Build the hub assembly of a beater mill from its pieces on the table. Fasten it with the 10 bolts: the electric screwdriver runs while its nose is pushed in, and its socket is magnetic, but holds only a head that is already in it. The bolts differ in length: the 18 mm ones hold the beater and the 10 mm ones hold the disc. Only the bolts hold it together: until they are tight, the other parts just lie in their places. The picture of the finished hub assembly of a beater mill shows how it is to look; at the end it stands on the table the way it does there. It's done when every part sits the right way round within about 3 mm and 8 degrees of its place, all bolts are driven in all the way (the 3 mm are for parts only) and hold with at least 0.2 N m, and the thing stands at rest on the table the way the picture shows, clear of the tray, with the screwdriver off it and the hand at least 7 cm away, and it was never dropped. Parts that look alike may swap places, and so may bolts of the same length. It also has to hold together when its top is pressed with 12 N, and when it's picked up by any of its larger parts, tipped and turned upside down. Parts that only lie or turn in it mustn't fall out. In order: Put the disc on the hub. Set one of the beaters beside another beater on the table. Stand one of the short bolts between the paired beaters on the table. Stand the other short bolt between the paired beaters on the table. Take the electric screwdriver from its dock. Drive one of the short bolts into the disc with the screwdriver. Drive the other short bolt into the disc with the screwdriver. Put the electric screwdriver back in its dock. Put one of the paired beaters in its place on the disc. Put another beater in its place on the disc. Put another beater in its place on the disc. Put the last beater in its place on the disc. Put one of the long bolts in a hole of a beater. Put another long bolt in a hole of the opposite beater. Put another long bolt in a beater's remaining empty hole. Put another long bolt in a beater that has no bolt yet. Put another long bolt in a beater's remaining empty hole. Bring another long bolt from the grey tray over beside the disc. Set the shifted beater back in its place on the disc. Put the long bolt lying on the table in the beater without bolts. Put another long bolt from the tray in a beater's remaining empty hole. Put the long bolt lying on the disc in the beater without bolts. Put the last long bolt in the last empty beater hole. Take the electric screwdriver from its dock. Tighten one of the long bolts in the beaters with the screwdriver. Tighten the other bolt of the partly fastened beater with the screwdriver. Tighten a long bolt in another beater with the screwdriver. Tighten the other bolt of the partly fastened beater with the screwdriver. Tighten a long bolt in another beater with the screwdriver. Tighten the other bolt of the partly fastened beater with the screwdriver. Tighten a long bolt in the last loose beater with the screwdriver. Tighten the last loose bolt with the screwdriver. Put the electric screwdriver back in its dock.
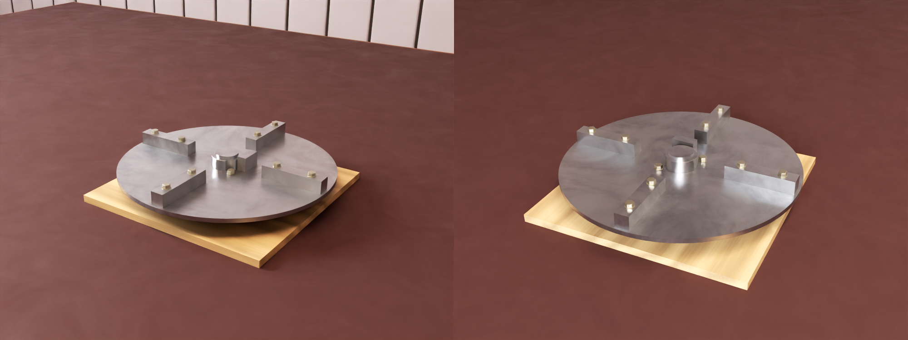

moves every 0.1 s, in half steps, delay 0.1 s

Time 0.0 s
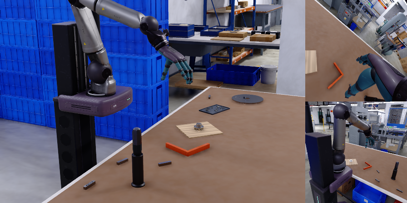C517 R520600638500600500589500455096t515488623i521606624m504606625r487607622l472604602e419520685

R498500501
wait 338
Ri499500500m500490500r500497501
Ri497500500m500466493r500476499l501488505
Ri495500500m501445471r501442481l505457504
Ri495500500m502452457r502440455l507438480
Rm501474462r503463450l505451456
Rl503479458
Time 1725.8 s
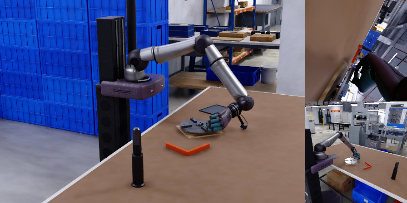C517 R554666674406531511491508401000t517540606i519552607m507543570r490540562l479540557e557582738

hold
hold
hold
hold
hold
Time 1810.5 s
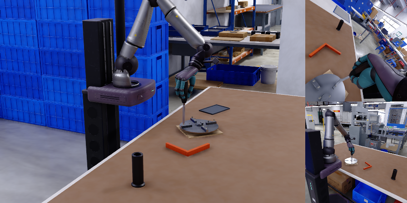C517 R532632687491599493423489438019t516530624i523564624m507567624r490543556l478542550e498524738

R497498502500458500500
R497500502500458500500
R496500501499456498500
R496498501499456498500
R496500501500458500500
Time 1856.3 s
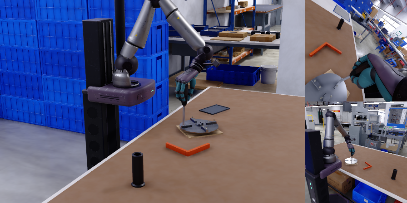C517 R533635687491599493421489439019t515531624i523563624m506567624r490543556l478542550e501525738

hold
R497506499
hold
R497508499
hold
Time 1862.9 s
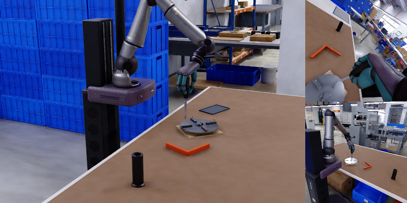C517 R535625688492599493421489439019t517530624i523563624m507567625r490543556l478542550e496523738

R516508506
R509518503t501527489
R504522502
R500518500
R497512499
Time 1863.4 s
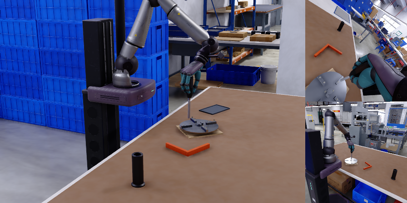C517 R539627689492599494421490439019t517530624i523563624m507567625r490543556l478542550e499524738

hold
hold
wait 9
Ri499489496
Rt501527489
hold
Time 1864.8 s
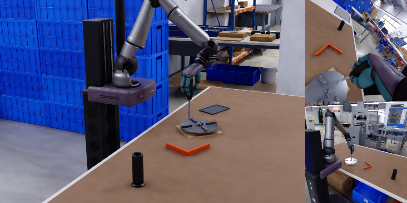C517 R539629689492599494421490439019t516530624i523563624m507567625r490543556l478542550e500524739

Ri498489496
hold
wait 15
Rt501527490
hold
hold
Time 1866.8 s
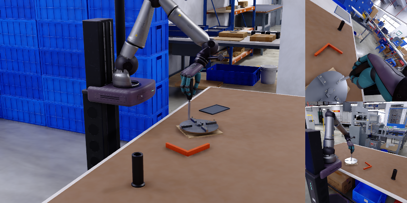C517 R539629689492599494421490439019t516530624i524563624m507567625r490543556l478542550e500524739

Rt501527489
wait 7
Rt502527489
hold
hold
hold
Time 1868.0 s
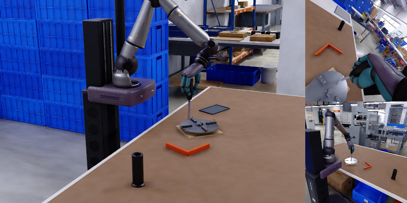C517 R539629689492599494421490439019t516530624i524563624m507567625r490543556l478542550e500524739

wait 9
R498498501
R500504500
R503508501
R504512499
R503514498t503527489
R499510498
R497506499
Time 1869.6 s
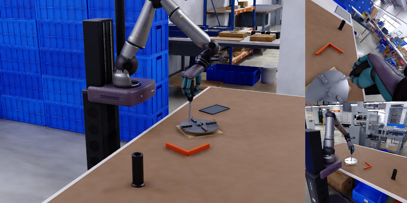C517 R540631689492599494421490439019t516530624i524563624m507567625r490543556l478542550e502526739

R498502501t502527489
R498502501
R499502498
hold
R496502498
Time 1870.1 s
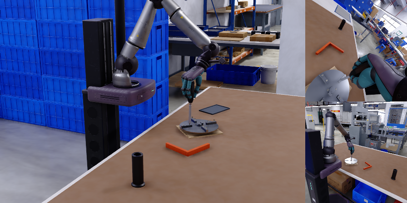C517 R540632689492599494421490439019t516530624i524563624m507567625r490543556l478542550e503526739

hold
hold
hold
hold
hold
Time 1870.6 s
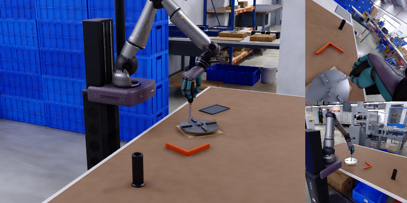C517 R540632689492599494421490439019t516530624i524563624m507567625r490543556l478542550e503526739

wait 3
Rm498483492
hold
hold
Rt501527489i498490497m500484493
hold
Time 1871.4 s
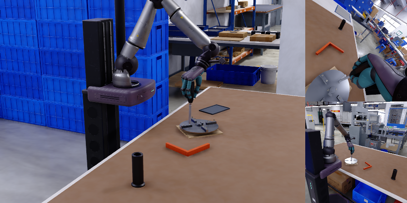C517 R540632689492599494421490439019t517531624i523563624m505567624r490543556l478542550e503526739

hold
Rt500527489i499489496
hold
hold
hold
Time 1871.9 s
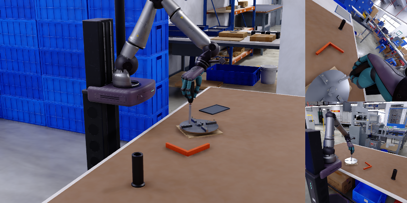C517 R540632689492599494421490439019t516531624i524563624m506567624r490543556l478542550e503526739

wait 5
Rt500527489
hold
hold
Ri498490497
hold
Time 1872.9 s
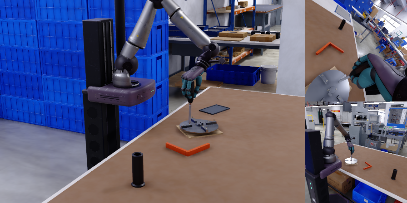C517 R540632689492599494421490439019t516531624i524563624m506567624r490543556l478542550e503526739

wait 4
R497502499
R497504499
hold
R497506499
R497506499
R497508499
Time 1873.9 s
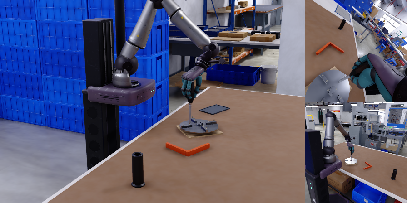C517 R540632689492599494421490439019t516531624i523563624m506567624r490543556l478542550e504526739

Rt500526489
R496508501
R496508501
R496508501
hold
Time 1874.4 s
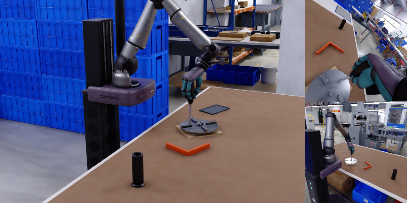C517 R540633689492599494421490439019t515531623i523563624m506567624r490543556l478542550e504526739

R496508501
hold
R497508499
hold
hold
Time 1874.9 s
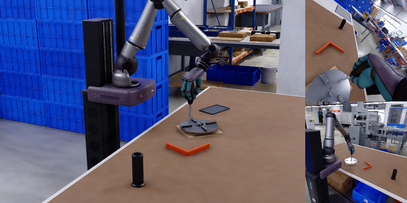C517 R540634689492599494421490439019t515531623i523563624m506567624r490543556l478542550e504527739

hold
R496506501
hold
hold
hold
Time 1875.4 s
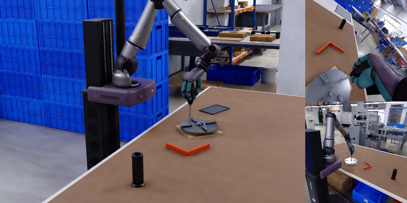C517 R540634689492599494421490439019t515531623i523563624m506567624r490543556l478542550e505527739

hold
hold
R497506499
hold
hold
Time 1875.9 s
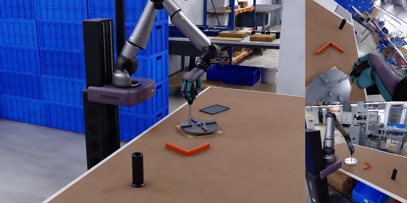C517 R540634689492599494421490439019t515531623i523563624m506567624r490543556l478542550e505527739

R496506501t502527490
hold
hold
hold
R497506502
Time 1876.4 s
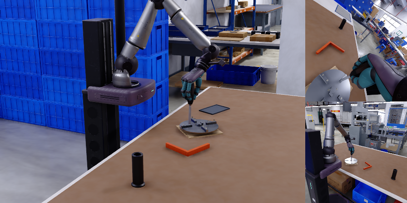C517 R540634689492599494421490439019t515531623i523563624m506567624r490543556l478542550e505527739

hold
R497506502500500500500
hold
R497506499
hold
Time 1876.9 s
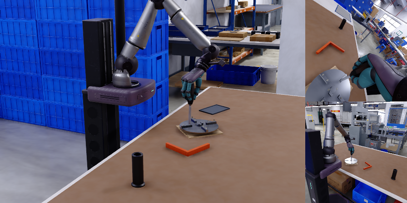C517 R540635689492599493421490439019t515531624i523563624m506567624r490543556l478542550e505527739

hold
R496506501
Rt503527489
hold
R497506499
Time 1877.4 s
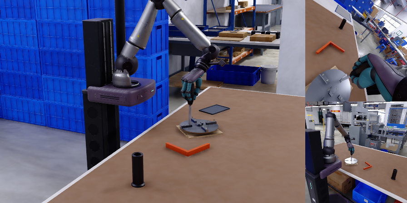C517 R540635689492599493421490439019t515531623i523563624m506567624r490543556l478542550e505527739

hold
hold
R497506499
Ri498489496
R497508499
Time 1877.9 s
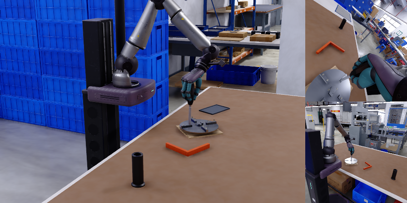C517 R540635689492599493421490439019t515531623i523563624m506567624r490543556l478542550e505527739

hold
hold
hold
Rt502526490
hold
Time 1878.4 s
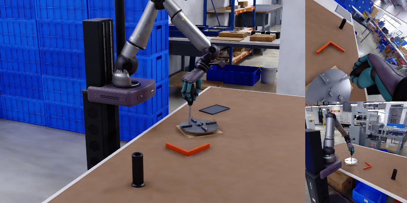C517 R540635689492599493421490439019t515531623i523563624m506567624r490543556l478542550e505527739

R497506499
Rt508527490i499492498
R496506501t509527489
Ri499490497
R497508499t504526490
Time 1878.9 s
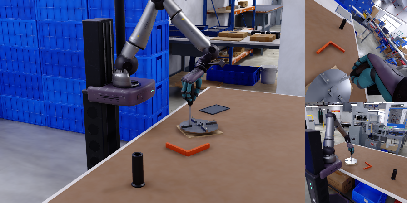C517 R540635689492599493421490439019t514531623i523563624m506568624r490543556l478542550e505527739

hold
hold
hold
Ri498489496
hold
